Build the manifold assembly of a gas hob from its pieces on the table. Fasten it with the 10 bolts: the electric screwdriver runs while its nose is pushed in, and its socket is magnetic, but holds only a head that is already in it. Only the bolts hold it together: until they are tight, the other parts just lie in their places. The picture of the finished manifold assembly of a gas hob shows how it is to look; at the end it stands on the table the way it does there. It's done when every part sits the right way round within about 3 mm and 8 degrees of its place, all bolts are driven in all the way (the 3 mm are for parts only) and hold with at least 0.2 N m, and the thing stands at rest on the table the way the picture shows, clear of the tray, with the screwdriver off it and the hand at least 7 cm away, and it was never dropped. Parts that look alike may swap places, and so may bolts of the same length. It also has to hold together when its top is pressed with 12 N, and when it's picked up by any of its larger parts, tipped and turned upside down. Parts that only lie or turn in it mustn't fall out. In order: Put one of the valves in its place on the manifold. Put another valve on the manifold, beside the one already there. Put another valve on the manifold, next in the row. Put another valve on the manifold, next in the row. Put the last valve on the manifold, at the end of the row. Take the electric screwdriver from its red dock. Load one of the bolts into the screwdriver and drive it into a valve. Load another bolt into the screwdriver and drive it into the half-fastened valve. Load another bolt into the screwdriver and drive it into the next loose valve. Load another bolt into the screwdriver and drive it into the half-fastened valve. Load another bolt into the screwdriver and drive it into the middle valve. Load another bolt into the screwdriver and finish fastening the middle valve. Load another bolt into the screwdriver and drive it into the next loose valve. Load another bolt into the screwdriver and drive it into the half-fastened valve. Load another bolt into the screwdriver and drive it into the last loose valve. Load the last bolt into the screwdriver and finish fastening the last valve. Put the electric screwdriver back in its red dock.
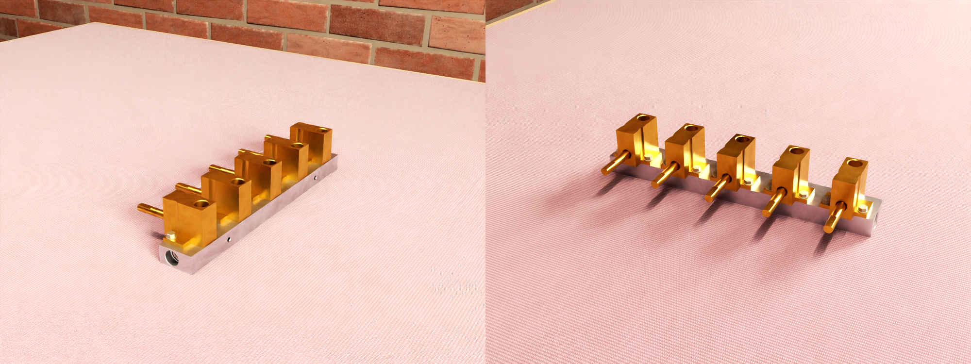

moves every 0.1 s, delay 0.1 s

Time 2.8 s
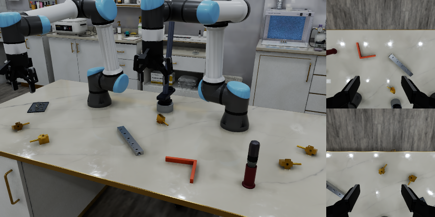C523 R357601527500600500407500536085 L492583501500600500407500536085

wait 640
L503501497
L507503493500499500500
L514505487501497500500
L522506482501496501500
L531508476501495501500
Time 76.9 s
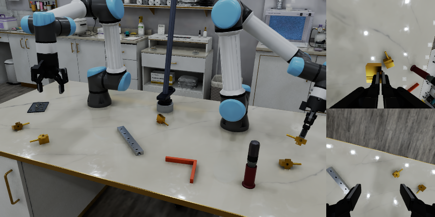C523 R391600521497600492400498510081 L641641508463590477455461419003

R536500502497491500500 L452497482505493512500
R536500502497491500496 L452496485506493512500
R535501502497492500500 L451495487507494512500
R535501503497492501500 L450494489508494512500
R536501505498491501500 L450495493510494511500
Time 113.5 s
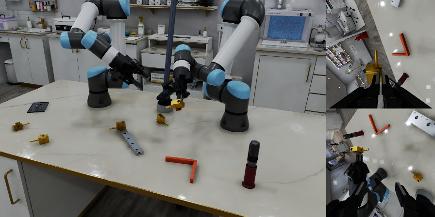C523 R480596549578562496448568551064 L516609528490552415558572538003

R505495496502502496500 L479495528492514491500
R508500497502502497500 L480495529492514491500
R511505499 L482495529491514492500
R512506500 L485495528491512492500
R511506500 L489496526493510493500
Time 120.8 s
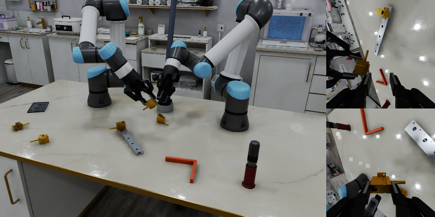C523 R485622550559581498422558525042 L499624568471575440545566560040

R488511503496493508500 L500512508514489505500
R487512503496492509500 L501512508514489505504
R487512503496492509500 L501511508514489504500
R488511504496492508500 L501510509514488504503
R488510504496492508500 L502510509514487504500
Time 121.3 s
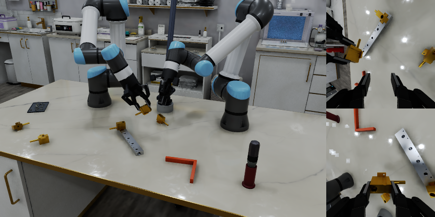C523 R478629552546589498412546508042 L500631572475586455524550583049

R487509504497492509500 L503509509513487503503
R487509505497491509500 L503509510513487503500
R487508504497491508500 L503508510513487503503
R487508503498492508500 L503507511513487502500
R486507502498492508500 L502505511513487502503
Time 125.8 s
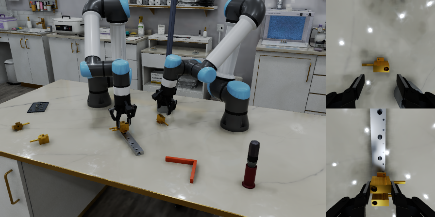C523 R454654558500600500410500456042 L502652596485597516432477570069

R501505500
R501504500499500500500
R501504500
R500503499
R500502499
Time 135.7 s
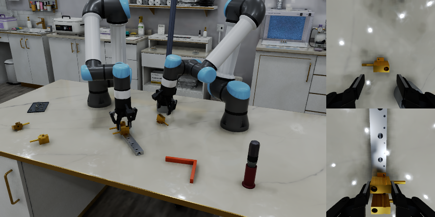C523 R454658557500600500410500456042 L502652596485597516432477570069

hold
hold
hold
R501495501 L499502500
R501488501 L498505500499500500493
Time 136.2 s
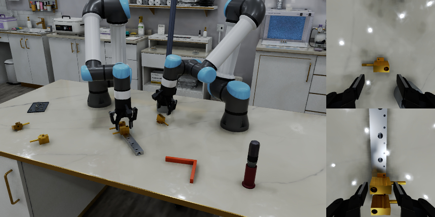C523 R454658558500600500410500456056 L502652596484597516432477570069

R500479500 L496509500
R500473500 L495512501499500501490
R500473500 L496513502499500502500
R500477500 L496513502498500502500
R500486500 L497512501
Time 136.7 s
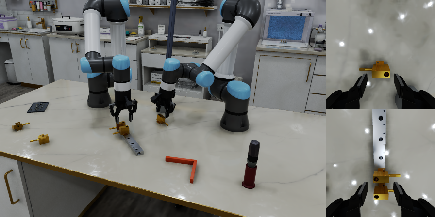C523 R454646558500600499410500456056 L499658597483598514432478570059

R499495500 L499510500
R499499500 L500506500
R500499500 L500503500
L499501500
R500500500
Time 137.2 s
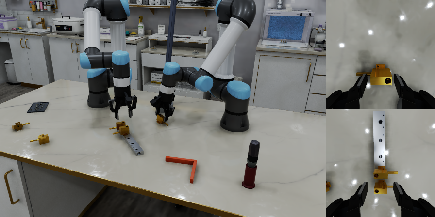C523 R454643558500600500410500456056 L499661597483598513433478571059

hold
L500500500500500500460
L500500500500500500460
L500500500500500500460
L500501499500500500490
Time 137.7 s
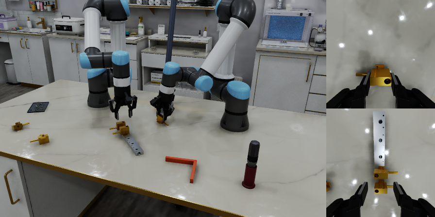C523 R454643558500600500410500456056 L499661597483598514433478571042

L500501500500500500490
L500501500500500500490
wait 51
R499500499 L500499500
R496500497500502500500 L499494499
R492500495500504500500 L498485499
R488499492500506500500 L497474498
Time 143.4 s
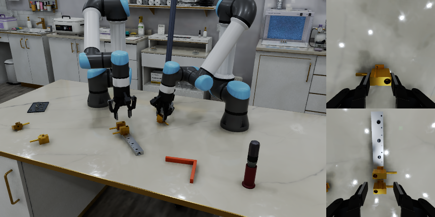C523 R452643557500600500409500458056 L498659597483597514433478571042

R483498489499509500504 L497468497499502500500
R480498488499511500500 L496466496498505500500
R476497488500512500497 L495468495498508500500
R475498488500513500500 L491477492497511500500
R474498489499513500500 L488486488497514500500
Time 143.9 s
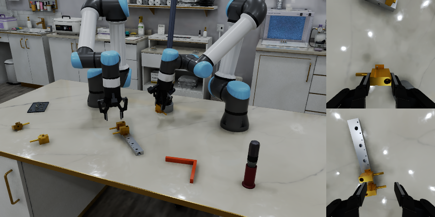C523 R441642550500600499402500478059 L496643594483598512441480578042

R474498489499513501500 L487492486496517500500
R474498490499512501500 L486495485496517501500
R474499491500512501500 L486497484496517501500
R474498491500512500500 L486497484496518500500
R473498491499513500505 L485496485495518501500
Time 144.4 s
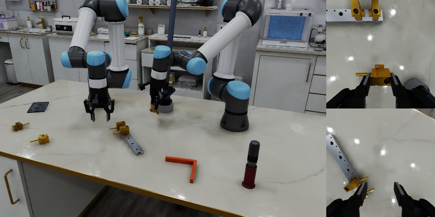C523 R426641545500600498400500502059 L488640586487599510471486595042

R473498492499513501503 L485496485496517501500
R472498493500513501500 L485497483496517500500
R472499493500512501500 L486498482496517500500
R471499493499512501500 L485498481496518500500
R470498493499512500500 L486498482497518500500
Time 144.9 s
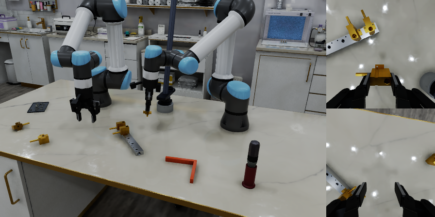C523 R411640541498600497403499526062 L480639576489599507504493600042

R471498495500513500500 L487499482497518500500
R471498496500513501500 L487499482497518500500
R471498497499512501505 L487498482497517499500
R472498497499512500503 L487498482497517499500
R472497498499513500500 L487498482497518499500
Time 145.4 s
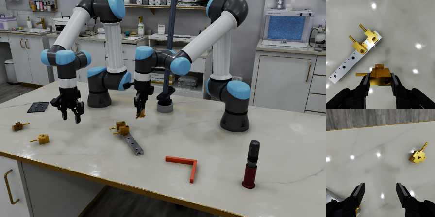C523 R395639538498600497412500548067 L473639566493600505537498593042

R471496500500513501500 L488499483497518499500
R471496501500512501500 L488499482497517500500
R471498501500512501500 L489500481498517499500
R471499501499513501500 L490502482498518499500
R471499502499513501503 L489502483498518499500
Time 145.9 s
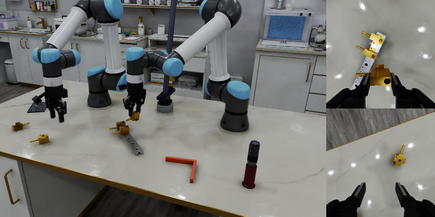C523 R379638539496600496426500568065 L466639557496600503566500575042

R470498503499512500500 L488501482498518499500
R472500504500511500500 L489501482498517499500
R474504505500511501500 L490503483498516499500
R477509504500509501500 L492507486498514499500
R483515503500507501500 L495513489499511499500
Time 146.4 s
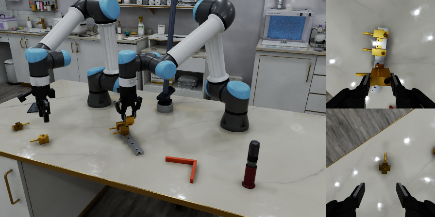C523 R364639541495600497442500582068 L461641547499600501586500551042

R489521501500504500500 L497518492499507499500
R494523500 L500521495499504500500
R497521500 L501519498
R499516499499500501500 L501514499
R500510499 L500509500
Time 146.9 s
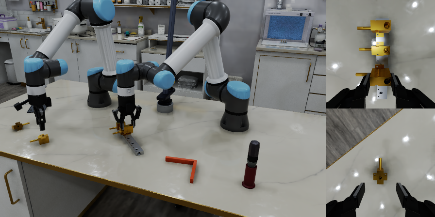C523 R360650541495600496445500584068 L460651545500600500590500544042

hold
L500500501
hold
hold
hold
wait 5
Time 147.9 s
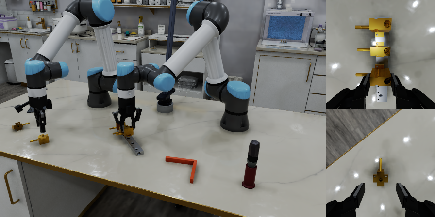C523 R361651541495600496445500584068 L460652545500600500590500544042

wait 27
L499501500
L499503501
L500505501
L500506501500500499500
L499507501
L499506501
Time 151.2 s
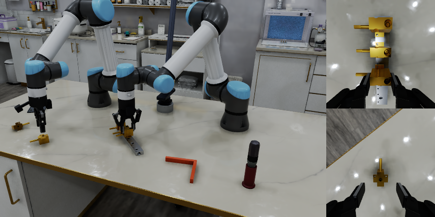C523 R361651541495600496445500584068 L460655546501600500590499544042

L500505500
L500504500
L500503500
L500502500
L500503500
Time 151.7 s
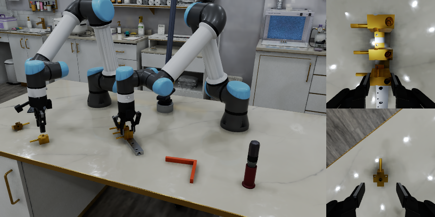C523 R361651541495600496445500584068 L460658546501600500590499544042

L500504501
hold
hold
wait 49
L500503500501500500515
L500503500501500500514
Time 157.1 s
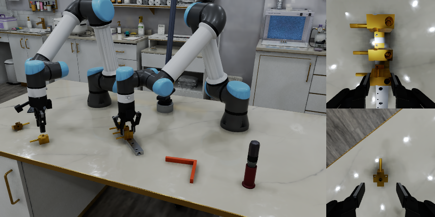C523 R361651541495600496445500584068 L460658546501600500590499544042

L500503500500500500500
hold
hold
R501502500 L500496500
R501504500500500500494 L500490500
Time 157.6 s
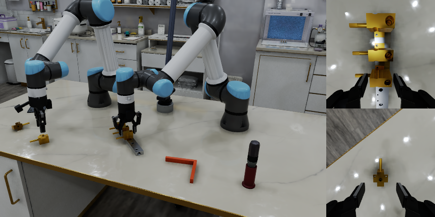C523 R361651541495600496445500584068 L460659546501600500590499544056

R500509500 L500482500
R499512499500500500495 L500475500
R499515499 L500472500
R500516499 L501476500
R500513500 L501484500
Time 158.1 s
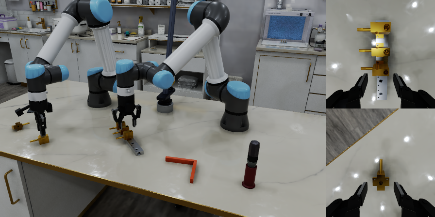C523 R361657541495600496445500584058 L460647546500600500590500544056

R500510501 L500492500
R500506500
R501505500 L499499500
R500503500
L500500500
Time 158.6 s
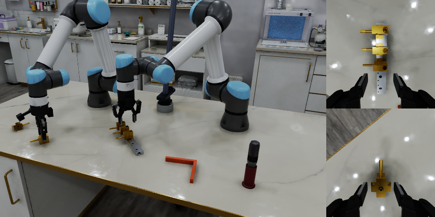C523 R361661541495600496445500584058 L460644546501600500590499544056

R500500500
R500500500500500500460
R500500500500500500460
R500500500500500500460
R500500500501500500490
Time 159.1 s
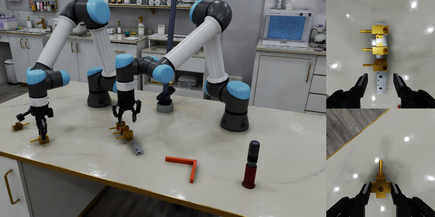C523 R361661541495600496445500584041 L460644546501600500590499544056

R500500500501500500490
R500500500500500500490
hold
hold
hold
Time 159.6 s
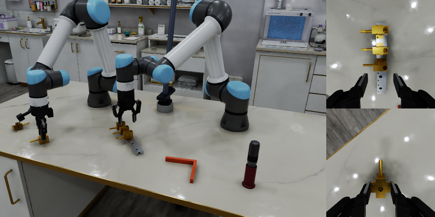C523 R361661541495600496445500584041 L460644546501600500590499544056

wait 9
R500497500 L501501500501500500500
R500491500 L503501500502501499500
R500481499 L507502499505501497500
R501471499 L510502498508501496500
R504466495498501501500 L514502497510502495500
R508467490496502502500 L517501496512503494500
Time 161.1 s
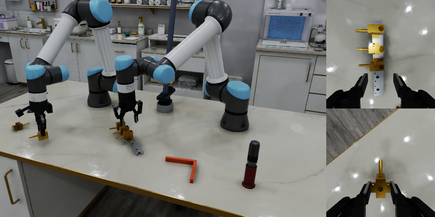C523 R361652540494600496445500584041 L464645545505599509590491542056

R514474483493503503500 L518500497514502494504
R520484475490504504500 L519498497515501495500
R526490470486504504500 L519496497515501496500
R532493470484505503500 L517495499515501497500
R537493470483505502500 L516494500515501497500
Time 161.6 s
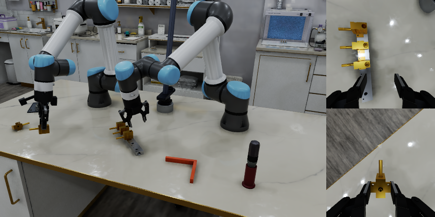C523 R370642530488598481450510586041 L473644544514594531590475535060

R540491471482505501500 L516492499516500497500
R543490475482504499500 L516490498516499498500
R544490479482504498500 L515487498516499499503
R545489482482503497500 L513485499516498500503
R546487484482502495500 L512484498516497501496
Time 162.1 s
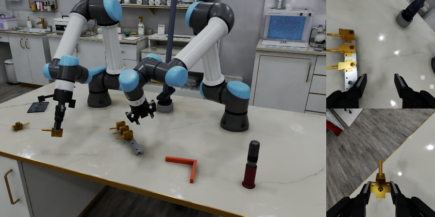C523 R394637514484586451459540582041 L482638543516579559589463526063

R547485488482502494500 L511484498515497501500
R546484493483502493500 L509483498515497501500
R547482497483501492500 L508481497515496502500
R546482500484500491500 L507480496515495503500
R545481503485500490500 L506479495515494503500
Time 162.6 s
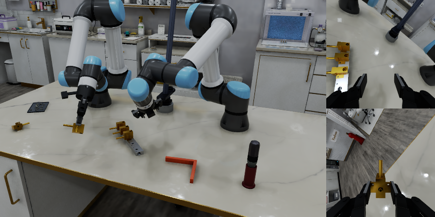C523 R420628510491567427469568566041 L487628542508561579589460522060

R546480505485499489500 L505478493515494503505
R545480508485499489500 L504477492514494504500
R545480513486498488500 L504477491514493504500
R544480517487497487500 L504477490513492505500
R541479519487497487500 L504477489513491505500
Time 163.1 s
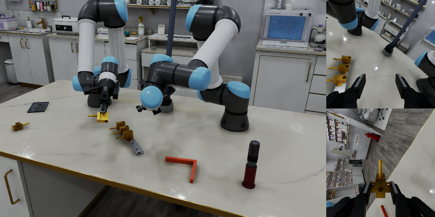C523 R445617515505546411485588545041 L490616538494539592589461523065

R538480522488497486500 L504477488513491505500
R537480525488496486500 L504476487512491505500
R536480528489495486500 L503475486512490505503
R534481529490495486500 L502474486511490505503
R532480529490495485500 L501476487510490505497
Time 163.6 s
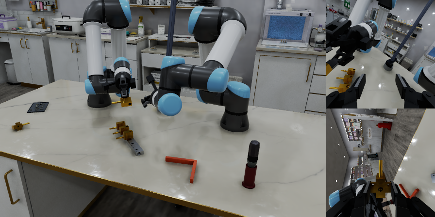C523 R465606529520523405507597525041 L491603531474518595588464531068

R529480529491494485500 L499479491509491504500
R525481528492494487500 L497485497507493503500
R521484527493494488500 L494490503505495502500
R516489523494495490500 L493495507504496502500
R511492516496497493500 L495498509502498501500
